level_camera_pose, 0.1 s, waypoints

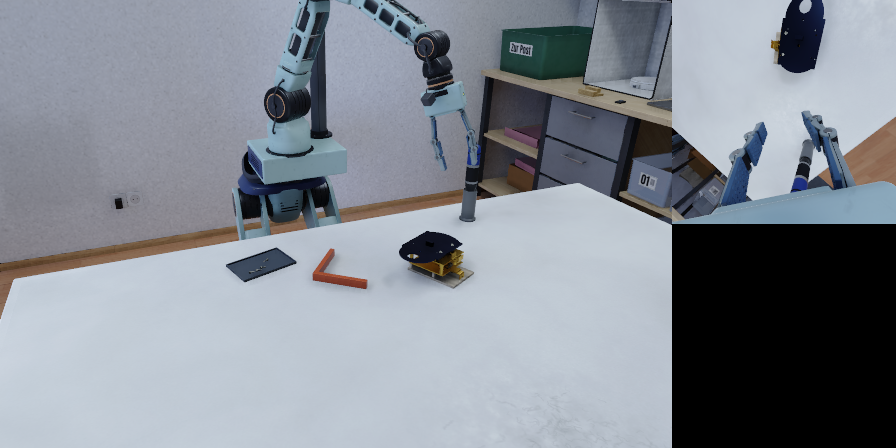R 299 428 1270, 26 95 -18, -90 31 31, 64. Base. Camera 663, 0 43 90, 100 1 0
R575607568526595482410531531064 B500500500

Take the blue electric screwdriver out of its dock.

R576607572529596500412527538064
